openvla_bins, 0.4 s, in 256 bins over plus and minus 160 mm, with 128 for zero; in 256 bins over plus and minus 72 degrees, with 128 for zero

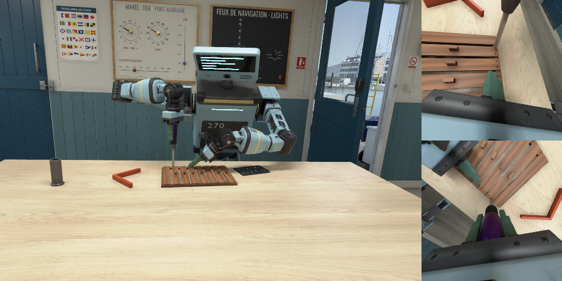R -172 -16 1230, -5 97 24, -41 20 -89, 34. L -89 113 1255, -77 61 20, 8 -22 97, 0. Base. Camera 1194, 4 -97 -23

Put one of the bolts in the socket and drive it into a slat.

128 132 129 128 128 128 0 128 128 128 128 128 128 1 128 128 128
